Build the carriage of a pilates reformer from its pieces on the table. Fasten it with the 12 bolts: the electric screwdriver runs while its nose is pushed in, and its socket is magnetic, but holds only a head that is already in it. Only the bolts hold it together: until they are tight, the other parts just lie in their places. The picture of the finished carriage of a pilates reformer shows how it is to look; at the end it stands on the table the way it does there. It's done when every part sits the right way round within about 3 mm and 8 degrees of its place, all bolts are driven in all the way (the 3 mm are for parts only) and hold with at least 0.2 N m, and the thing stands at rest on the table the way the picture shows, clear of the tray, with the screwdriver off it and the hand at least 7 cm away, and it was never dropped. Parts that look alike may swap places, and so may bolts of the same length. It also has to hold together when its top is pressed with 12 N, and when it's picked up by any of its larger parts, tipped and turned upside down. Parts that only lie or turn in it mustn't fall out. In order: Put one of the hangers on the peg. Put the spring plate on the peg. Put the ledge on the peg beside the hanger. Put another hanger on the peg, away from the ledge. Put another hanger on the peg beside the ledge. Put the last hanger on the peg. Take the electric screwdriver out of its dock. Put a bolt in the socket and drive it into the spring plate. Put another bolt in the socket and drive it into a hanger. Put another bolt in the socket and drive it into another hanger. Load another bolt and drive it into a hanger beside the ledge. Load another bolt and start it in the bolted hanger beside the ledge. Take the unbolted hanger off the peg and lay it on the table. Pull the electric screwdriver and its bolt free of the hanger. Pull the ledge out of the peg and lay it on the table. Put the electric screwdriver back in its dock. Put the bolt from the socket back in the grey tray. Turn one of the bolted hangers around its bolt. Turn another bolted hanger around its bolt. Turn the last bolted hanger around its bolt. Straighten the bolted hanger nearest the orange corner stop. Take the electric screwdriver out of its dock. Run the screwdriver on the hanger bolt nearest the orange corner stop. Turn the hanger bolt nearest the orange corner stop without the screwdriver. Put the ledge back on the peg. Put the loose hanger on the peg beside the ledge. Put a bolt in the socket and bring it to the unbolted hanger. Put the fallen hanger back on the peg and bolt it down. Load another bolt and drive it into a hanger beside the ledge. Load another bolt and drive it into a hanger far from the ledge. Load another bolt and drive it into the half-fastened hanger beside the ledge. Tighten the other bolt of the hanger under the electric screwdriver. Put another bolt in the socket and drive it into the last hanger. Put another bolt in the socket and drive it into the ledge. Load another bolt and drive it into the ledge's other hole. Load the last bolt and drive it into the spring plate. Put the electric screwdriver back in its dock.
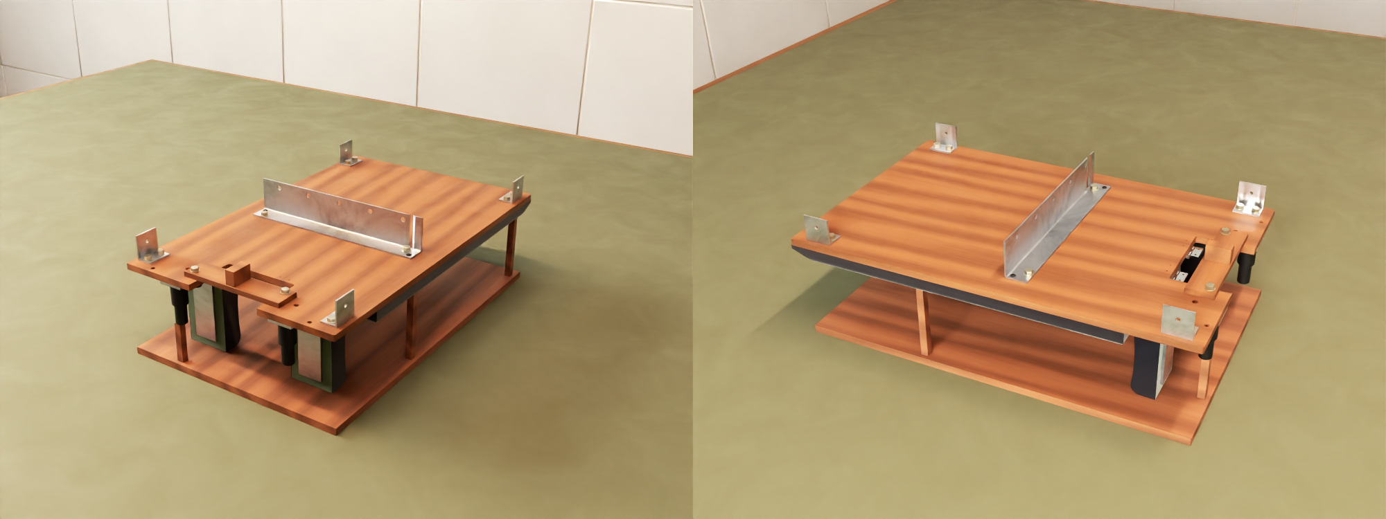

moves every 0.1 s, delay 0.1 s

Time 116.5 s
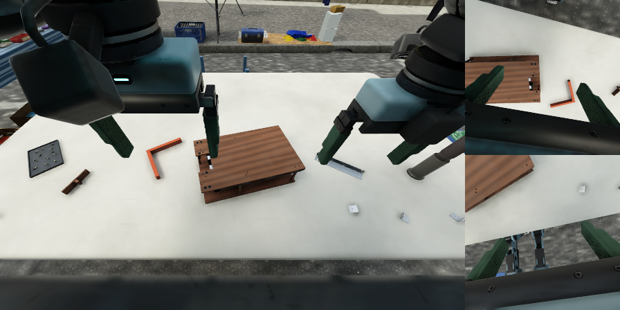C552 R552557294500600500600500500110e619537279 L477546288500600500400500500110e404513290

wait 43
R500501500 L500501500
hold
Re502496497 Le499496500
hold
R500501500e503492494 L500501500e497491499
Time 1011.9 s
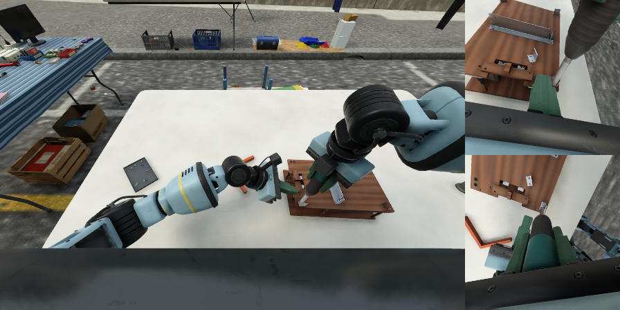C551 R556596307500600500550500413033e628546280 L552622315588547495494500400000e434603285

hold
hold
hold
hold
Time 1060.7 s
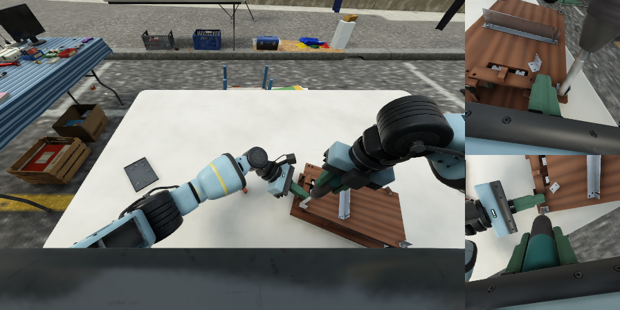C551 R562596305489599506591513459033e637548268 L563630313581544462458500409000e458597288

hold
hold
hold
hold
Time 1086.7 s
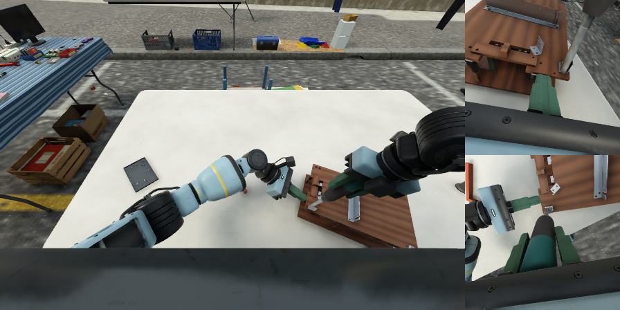C551 R569596302479597512589524460037e644546252 L563633313580547462458499409000e458598287

hold
hold
hold
hold
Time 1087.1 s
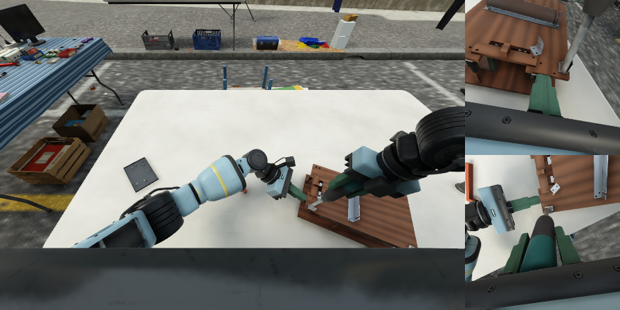C551 R569596302479597512589524460037e644546252 L563633313580547462458499409000e458598287

hold
hold
L500500500
L499498501e496498503
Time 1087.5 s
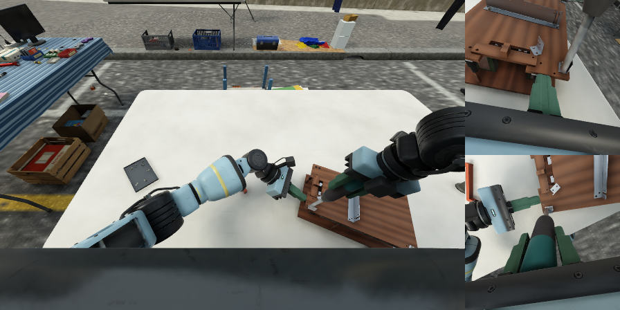C551 R569596302479597512589524460037e644546252 L563633313580546462458500409000e458598287

L498495501
L497491501
L499487501
L503484500
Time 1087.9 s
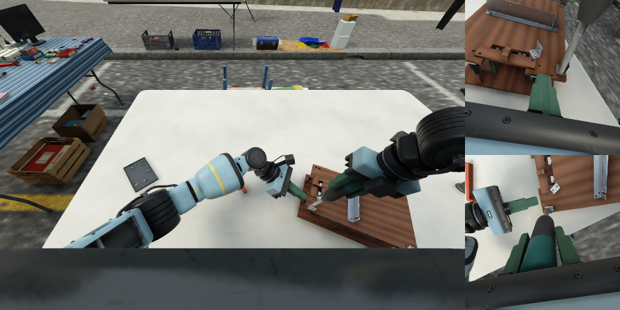C551 R569596302479597512589524460037e644546252 L562629313580547463458499409000e455597289

L508486496
L514494491
L518500488
L516504490
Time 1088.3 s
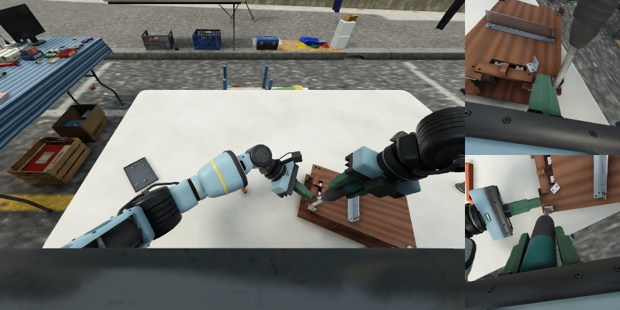C551 R569596302479597512588524460037e644546252 L567626310580547462458499409000e458596289

L512506494
R498502498501500506500 L506507498
R499502498500500505500 L502507499
R500502498500500504500 L500507500
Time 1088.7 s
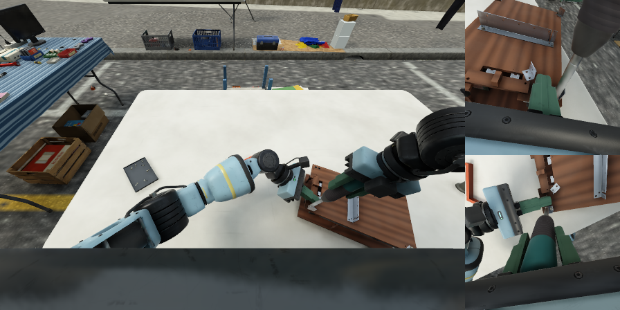C551 R569596302479597511588524460037e644546252 L570629309580546462458499409000e461596287

R500502498500500503500 L500505500
R501502497499500502500 L500506500
R502501498499500502500 L500506501
hold
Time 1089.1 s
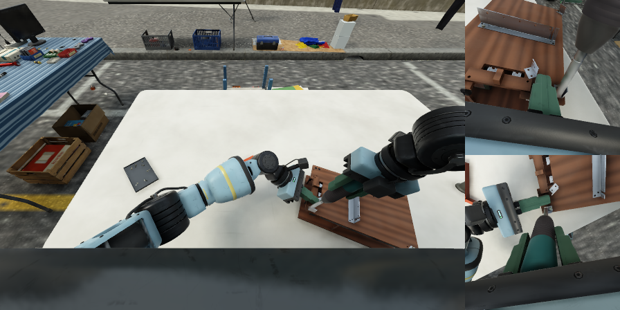C551 R569596302482598509589520460036e643546254 L570630309581545462458500409000e462597287

R501501499501500504500
hold
hold
R502501499
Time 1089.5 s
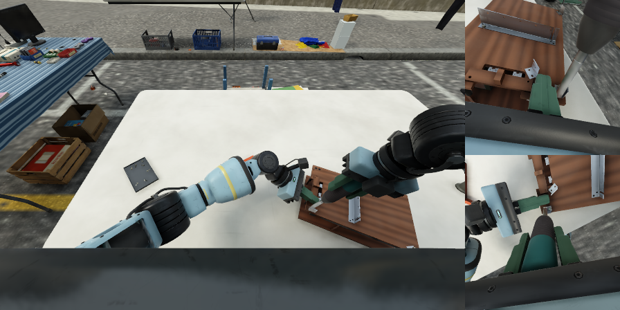C551 R569596302483598509589519460036e643546255 L570629309581545462458500409000e462597287

hold
hold
hold
hold
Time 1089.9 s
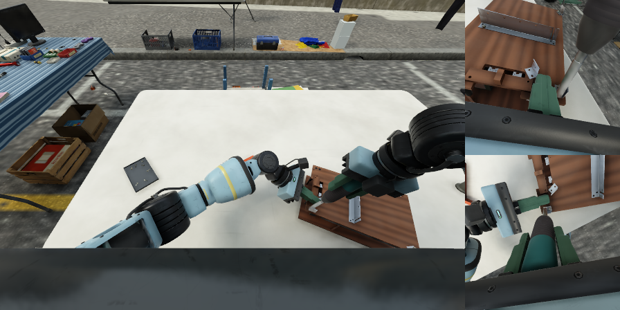C551 R569596302483598509589519460036e643546255 L570629309581545462458500409000e463597287

R502501498502500505500
hold
hold
hold
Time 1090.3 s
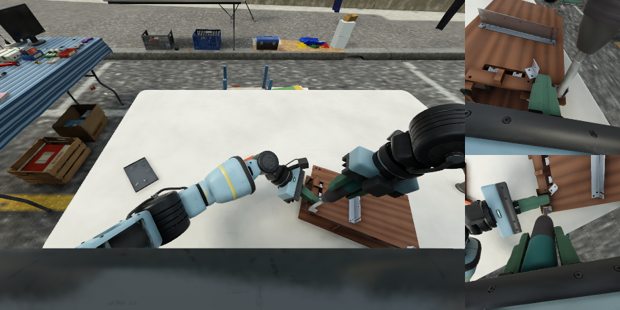C551 R569596302483598509590519460036e643546255 L570629309581545462458500409000e463597287

hold
hold
hold
hold
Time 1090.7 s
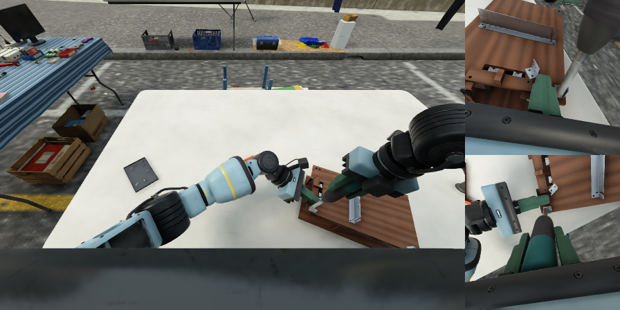C551 R569596302483598509590519460036e643546255 L570629309581545462458500409000e463597287

hold
hold
hold
hold
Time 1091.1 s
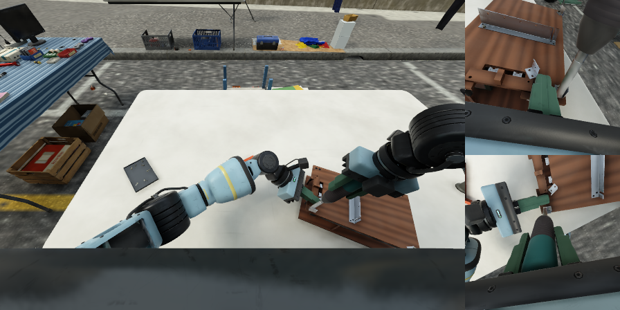C551 R569596302483598509590519460036e643546255 L570629309581545462458500409000e463597287

hold
R501501499501500504500
R500501500501500503500
R499500500500500502500
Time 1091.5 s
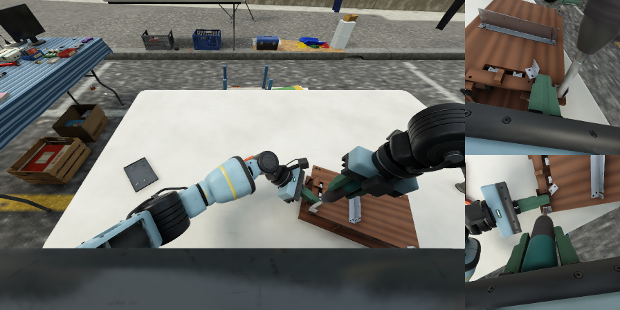C551 R568596302484598508590518460035e643547256 L570629309581545462458500409000e462597287

R499500500500501501500
R499500500
hold
hold
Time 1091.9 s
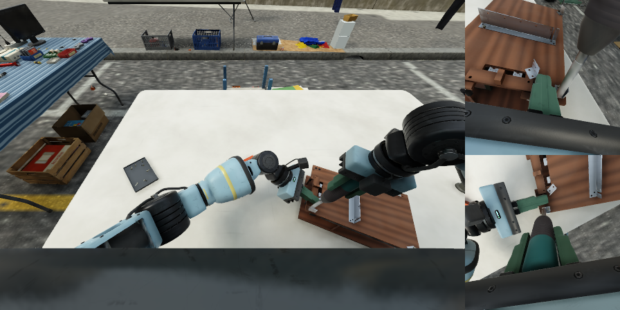C551 R568596302486599507590515459034e642547258 L570629309581545462458500409000e462597287

hold
hold
hold
hold
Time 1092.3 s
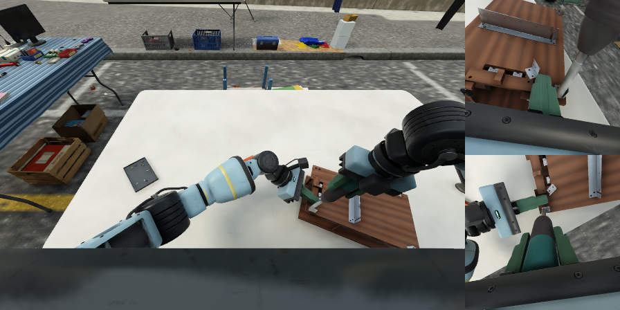C551 R568596302487599507590515459034e641547258 L570629309581545462458500409000e462597287

hold
R498500501501500503500
R497500502500500502500e500497500
R496500502500500501500
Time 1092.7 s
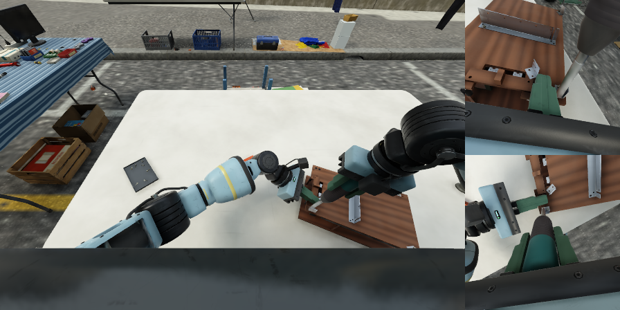C551 R568596302488599506590513459033e641546260 L570629309581545462458500409000e462596287

R496499502500499501500
R496499502500499501500
hold
hold
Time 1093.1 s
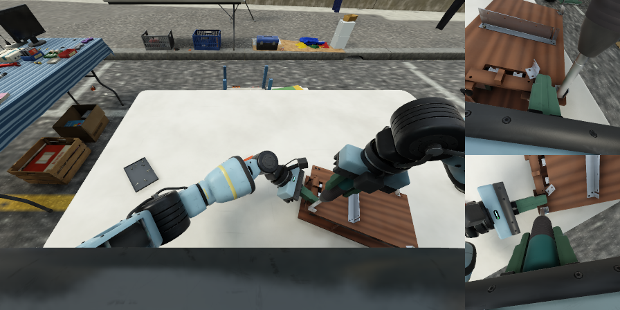C551 R567596303491600505591510459032e639547263 L570630309581545462458500409000e462597287

hold
hold
hold
hold
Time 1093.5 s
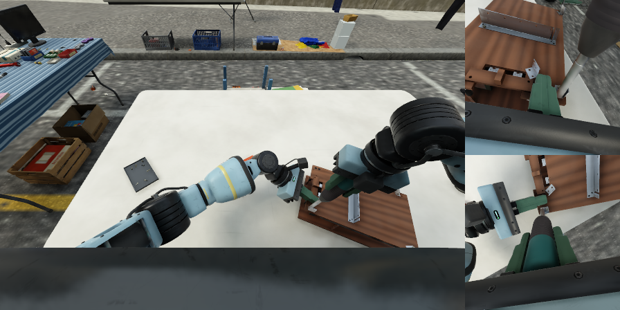C551 R567596303491599505591510459032e639547263 L570630309581545462458500409000e462597287

hold
R498499501
R496499502500500502500
R495499502499500501500
